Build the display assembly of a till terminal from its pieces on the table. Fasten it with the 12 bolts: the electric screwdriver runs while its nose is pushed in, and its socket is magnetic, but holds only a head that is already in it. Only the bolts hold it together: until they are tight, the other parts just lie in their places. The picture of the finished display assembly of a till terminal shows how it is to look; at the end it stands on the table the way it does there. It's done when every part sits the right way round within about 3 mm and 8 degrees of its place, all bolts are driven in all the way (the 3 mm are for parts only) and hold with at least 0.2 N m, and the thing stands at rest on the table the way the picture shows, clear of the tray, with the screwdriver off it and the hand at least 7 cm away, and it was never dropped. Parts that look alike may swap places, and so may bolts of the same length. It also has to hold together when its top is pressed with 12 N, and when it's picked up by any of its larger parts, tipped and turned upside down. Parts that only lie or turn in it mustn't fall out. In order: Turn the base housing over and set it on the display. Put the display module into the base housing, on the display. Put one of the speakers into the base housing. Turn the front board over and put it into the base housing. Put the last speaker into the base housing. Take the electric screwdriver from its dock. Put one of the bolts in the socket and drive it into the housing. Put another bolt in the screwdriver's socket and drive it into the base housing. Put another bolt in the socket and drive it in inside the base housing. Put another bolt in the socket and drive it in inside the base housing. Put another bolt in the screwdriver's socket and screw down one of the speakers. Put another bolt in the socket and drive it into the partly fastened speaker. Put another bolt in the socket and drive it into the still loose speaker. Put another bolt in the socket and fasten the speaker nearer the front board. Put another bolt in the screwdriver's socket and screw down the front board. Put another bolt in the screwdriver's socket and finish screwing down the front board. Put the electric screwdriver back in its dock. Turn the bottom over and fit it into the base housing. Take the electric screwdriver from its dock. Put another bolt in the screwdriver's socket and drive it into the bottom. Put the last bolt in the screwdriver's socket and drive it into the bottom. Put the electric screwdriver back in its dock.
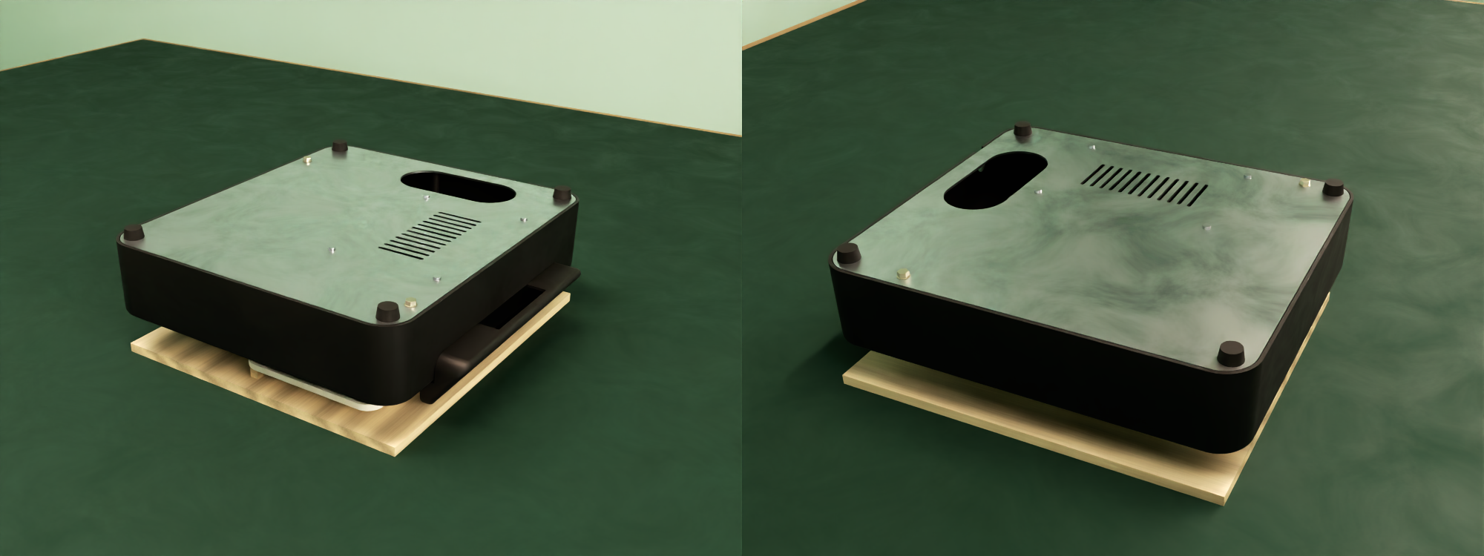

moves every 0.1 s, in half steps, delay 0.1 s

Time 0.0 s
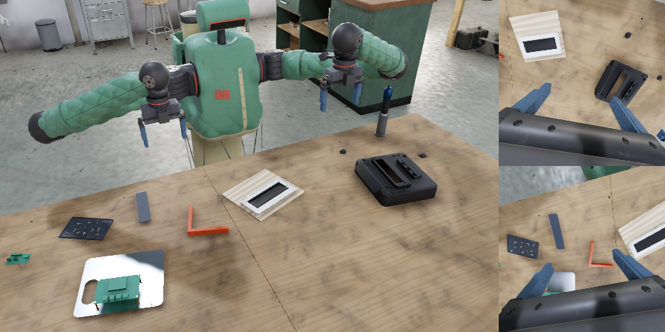C535 R431661523500600504591498542110e323660555 L570643543502600499591498540110e639641634

R501496503 L501498503
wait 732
R501494503 L501494503
R501486503e507492494 L501486503
R501474503e507480494 L500476504e496482494
R500464504e505470494 L500466504e498470495
R502456505e505462494 L502456505e499462493
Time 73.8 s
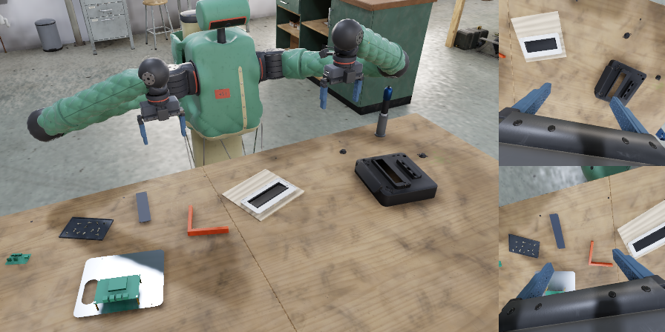C535 R431656523500600504591498542110e323656555 L570638543502600499591498540110e639637634

R501450503e505456494 L501450503e497458492
R501442503e507448494 L501442503e497450492
R501434503e507440494 L501436503e497442492
R501430503e507436494 L501432503e498438490
R501428503e506434492 L501428503e499436488
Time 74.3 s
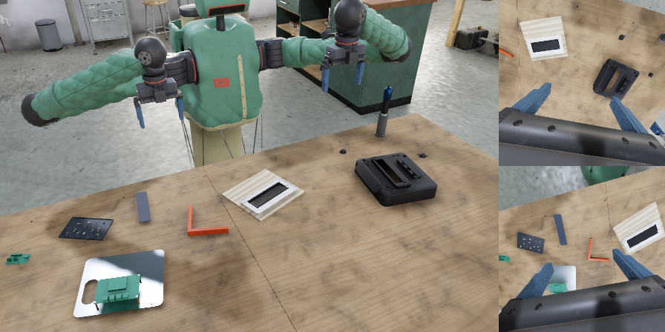C535 R431642523500600504591498542110e323644555 L570624543502600499591498541110e638624634

R501424503e506430492 L501424503e501430489
R501424503e506430492 L500426504e503432488
R501424503e506430492 L500424504e506432487
R502430505e505434489 L503430503e508436484
R502434505e505438489 L503434503e510438483
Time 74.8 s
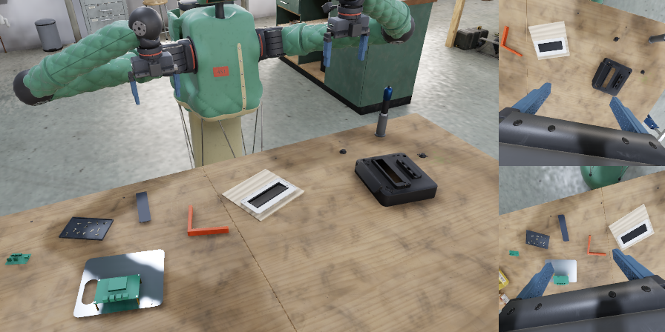C535 R431621523500600504591498542110e323620556 L570602543502600499591498540110e637602635

R501440503e503444488 L501442503e513444482
R501446503e504450486 L501448503e514450480
R501454503e504456486 L501454503e516456481
R501464503e504466486 L500464504e516464481
R501472503e504476486 L500474504e516476481
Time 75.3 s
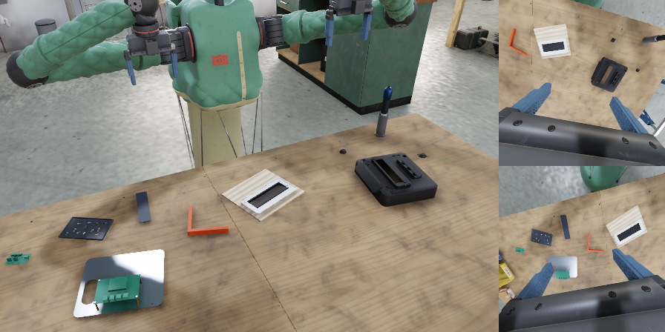C535 R431608523500600504591498542110e323609556 L570590543502600499591498540110e636590635

R503482503 L503484503e514488480
Re503496488 Le510498483
R500498504 Le508502484
Re507508490
hold
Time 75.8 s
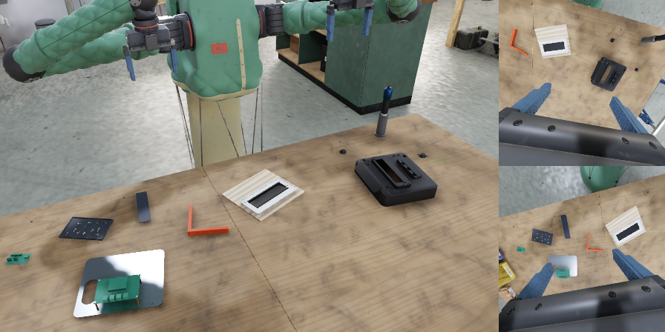C535 R431606523500600504591498542110e322604556 L570588543502600499591498540110e638586634

L500496504
hold
hold
hold
hold
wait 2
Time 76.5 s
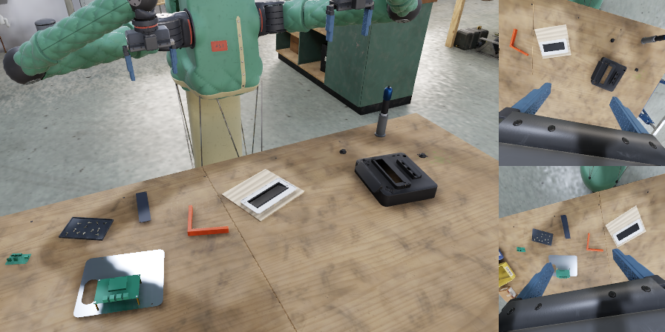C535 R431606523500600504591498542110e323605555 L570588543502600499591498540110e639586634

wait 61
L501498503
L502500501497500501500
L503502495495500502500
L505506489492500503500
L506510483488502503500
L506512477483502503500e504512502
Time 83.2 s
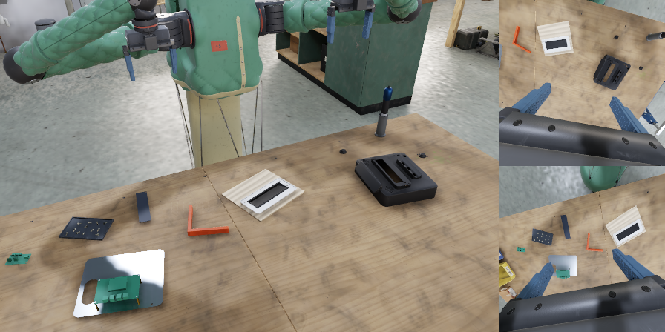C535 R431606523500600504591498542110e323605555 L570590540500600493592503540110e640588635

L509512471481502502500
L511512467477504503500
L513514462474504503500e508522506
L517514455470504504500
L518512451466506502500e510524511
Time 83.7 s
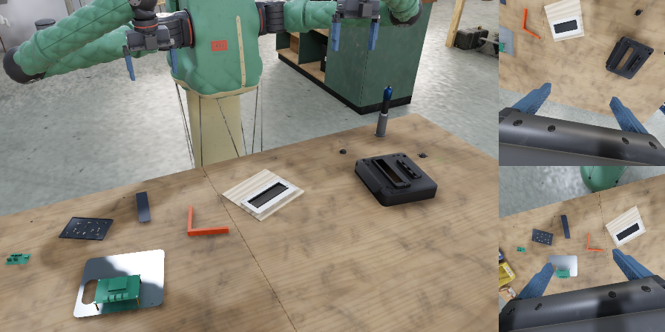C535 R431606523500600504591498542110e323605555 L573594528497596471593513535110e643592639

L522510448465508499500
L524504447461510498500e511528514
L527502446458510496500
L531496448454512494500e514532522
L531492448451514491500
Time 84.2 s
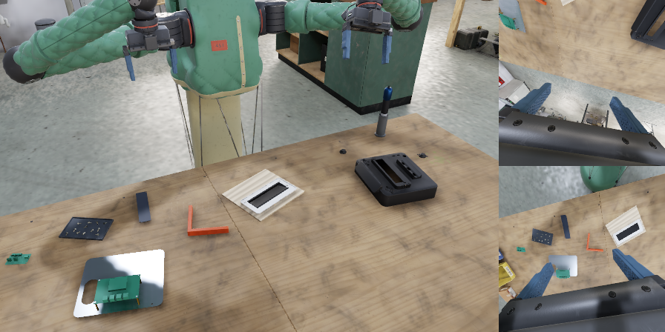C535 R431606523500600504591498542110e323605555 L580596513495579439596521519110e647598645

L530484454451516486500e514534522
Re509504491 L527478460450516484500
L527474466449518481500
L523474475448520478500e512538527
Re510504492 L519468482446520475500
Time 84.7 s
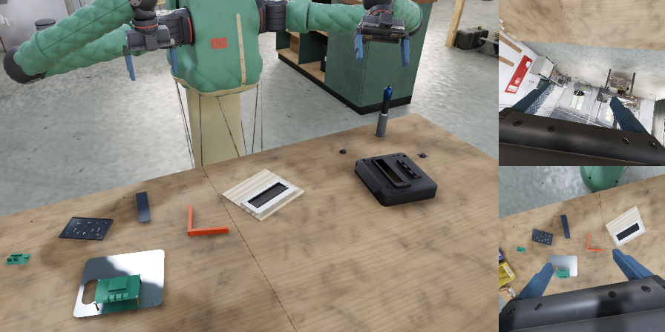C535 R431606523500600504591498542110e323605555 L586592502493549413599510498110e650605652

L517464492447520471500e513534530
L516466503448520469500
L518472513449520468500e512536536
L527484517451518464500
L534492522453514463500e511538538
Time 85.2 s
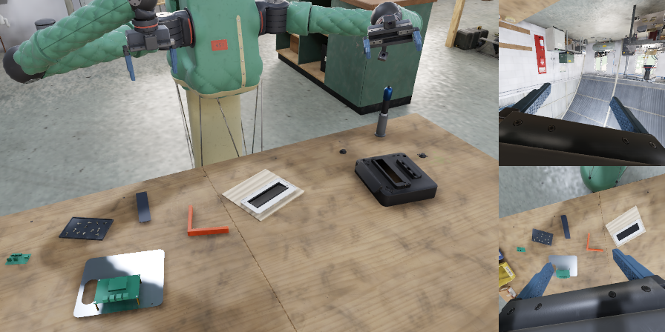C535 R431606523500600504591498542110e322605555 L592584501482503402594472482110e655614666

Re511508490 L537504530455514459500
L532512537460514457500
L524518544461516456500
L515532549465518457500
L509538553469518457500
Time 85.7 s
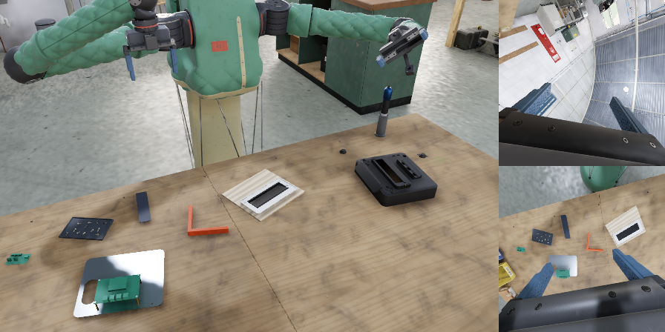C535 R431606523500600504591498542110e323605555 L600589510463478410571431488110e658623680

L504548553474518457500e504522535
L502552554477518459500
L499558555481520460500e502522529
L496560556485520462500
L497562554487518465500
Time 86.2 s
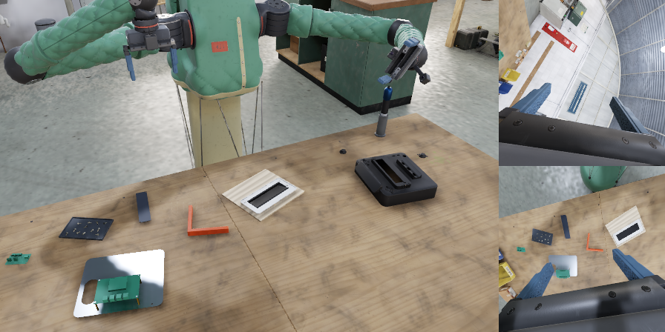C535 R431606523500600504591498542110e323606555 L601602523442478421541409495110e659627690

L498560552488518468500e499514522
L498558547491518472500
L499552541494516475500e499512511
L500548538495514478500
L500542533496512480500
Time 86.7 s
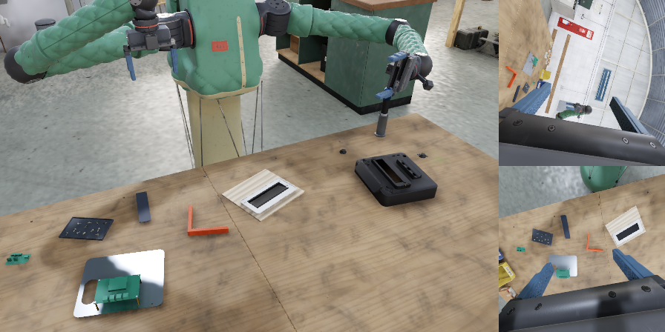C535 R431606523500600504591498542110e323605555 L601619536426490433514401499110e659629699

L500532529499510484500
L500524524499508488500e498508499
L499514517499506493500
L498506508500502496500
L498500504
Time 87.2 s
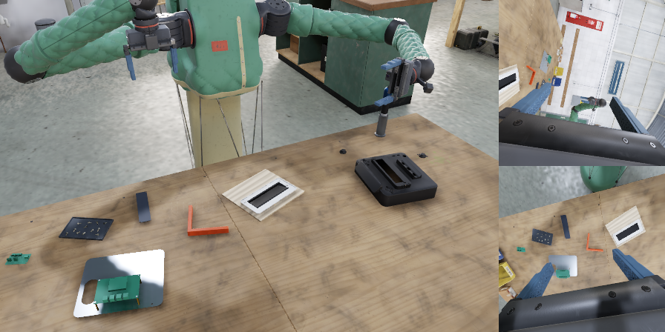C535 R432606523500600504591498542110e323605555 L601627542421498439502400501110e659630703

hold
hold
L499496502
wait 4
R503500503500502500468 L499500506501500498500
R520508505500510500500e516492485 L502508519502502486500
R541518508500520500500e524478480 L507518536504502471500e503476517
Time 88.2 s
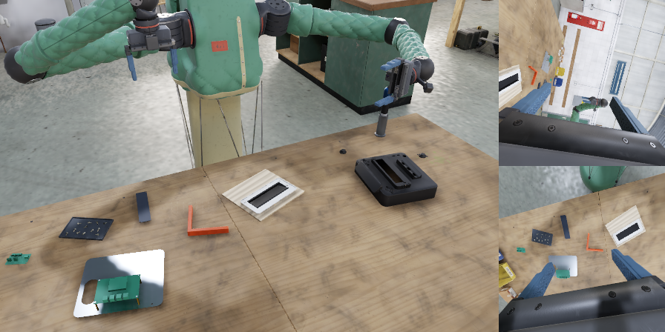C535 R432606523500600504592498540095e323605555 L601628543421501439499400500110e659629704

R563528512500532500500e535468472 L511528553506502459500
R581534515498542499500 L514540566510506450500
R590534515498544499500e566490449 L520534571511508443500
R589544513500544500500 L519546573513510442500e500476533
R589540512501544498500e576502449 L518540575513514442500
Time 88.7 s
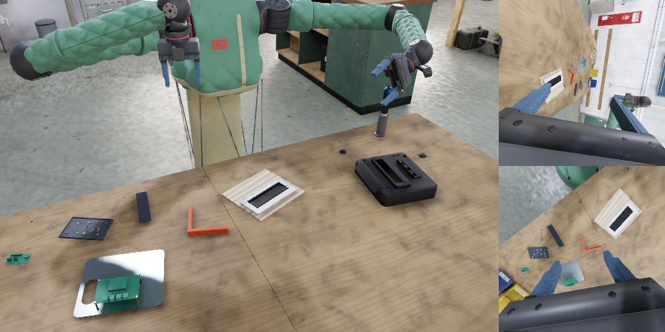C535 R453616526501600503600499506078e333600547 L606637559427540444456410494110e660618716

R590540515501544498500 L518540575514518445500e499486522
R592536516499546497500e582498452 L517536578515520443500
R587542516498546499500 L517540578518520447500e498494510
R590538515498546499500e588502457 L519532579519524445500
R590544515501546498500 L520540580523526447500
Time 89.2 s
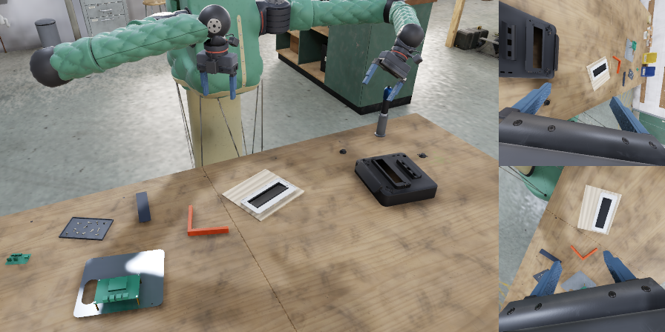C535 R479628530502600502593499463078e354600534 L612649580451579463416446495110e659612726

R589536512501544498500 L522532576523526451500
R589542512501544498500 L520534580526528453500
R589540512498544499500e592508472 L518530575526528457500
R586540513498544499500 L514526564524524463500e501506487
R590540515498546499500 L511518552520518472500
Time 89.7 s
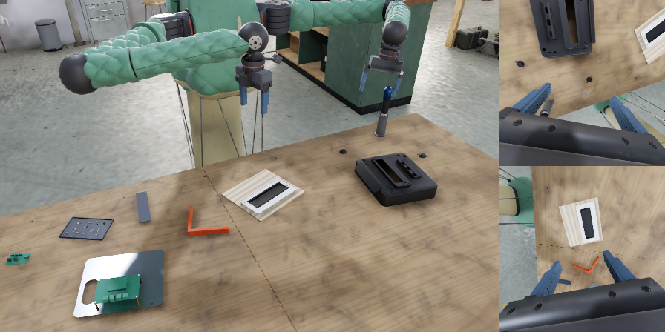C535 R505640534502600501569499427078e378602525 L619659600486599491401487511110e658612729

R588536514499546497500 L506508536515514483500
R586544513501544498500 L501508522511510490500
R587540512501544498500 L497500512
R591540513498546499500 L496498505503502497500
R589538513498544499500 L497496503501500498500
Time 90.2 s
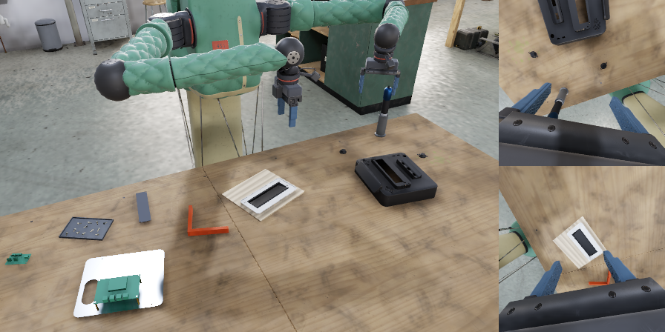C535 R533652538502600499527499404078e408606520 L621662607499600502402499519110e658612729

R592538516501544498500
R590538515499546497500
R588536514498546499500
R588536514500544500500
R590538515498544499500
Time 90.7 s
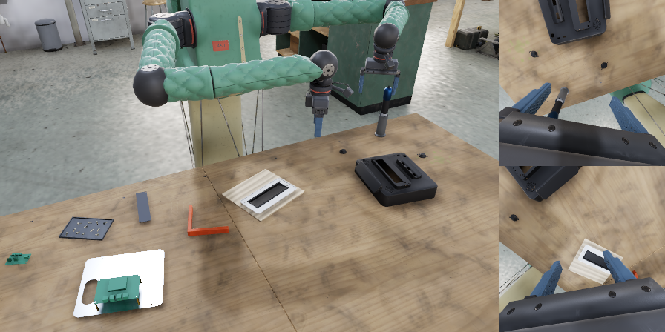C535 R557663541502600499488499401078e429610521 L621662607499600502402499519110e658612729

R588540514499544497500
R588540514499546497500
R586540513498544499500
R587538516500544500500
R590538515501544498500
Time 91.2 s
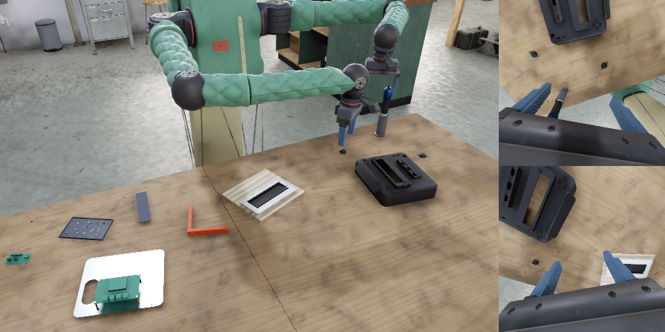C535 R582675545501600498448498415078e454617526 L621662607499600502402499519110e658612729

R592538512499546497500
R590538511498546499500
R591540513498546499500
R588540514498544499500
R585542513498542499500e597542567
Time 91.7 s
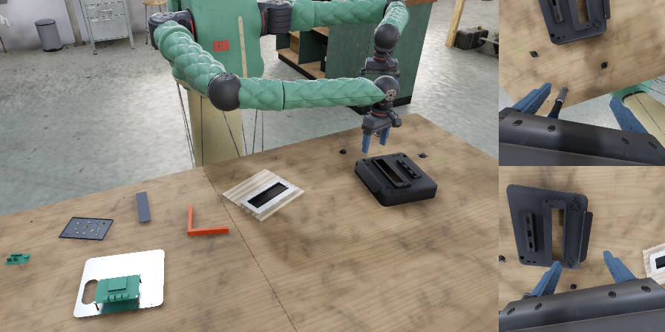C535 R611688549499600498414498449078e484625540 L621662607499600502402499519110e658612728

R580548513499540497500
R561558511499532497500
R539558507498522499500
R518552504498512499500
R505538503
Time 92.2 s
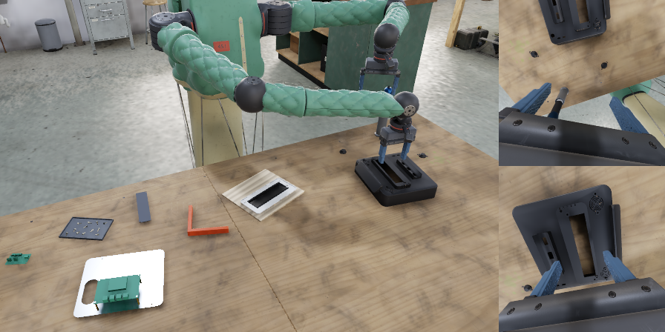C535 R627704551498600498404498474078e500634553 L621662607499600502402499519110e658612728

R498522499
R497512501
hold
hold
hold
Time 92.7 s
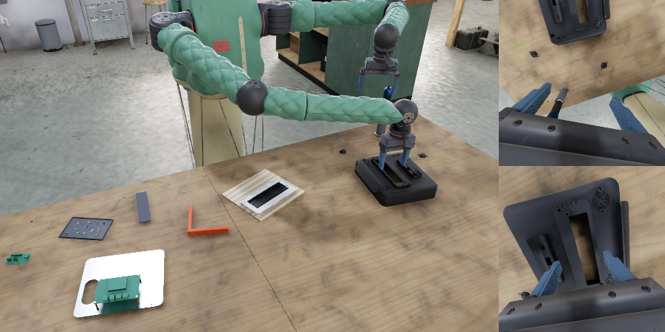C535 R627707551499600497404498473078e500636554 L621662607499600502402499519110e658612728

hold
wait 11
R496502500
R495512497
R495520497
R496520500
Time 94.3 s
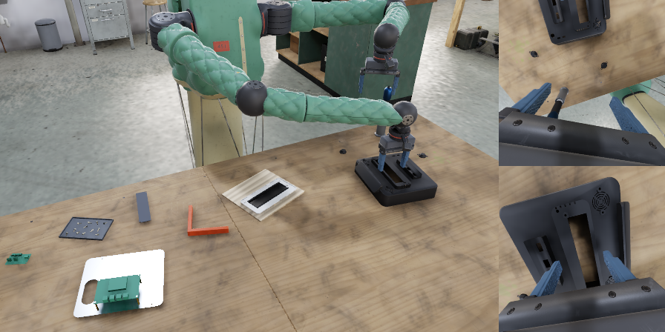C535 R627711550499600497404498473078e500638554 L621662607499600502402499519110e658612728

R497516503
R497510501
R497504501
R497500501
R497498501501500498460
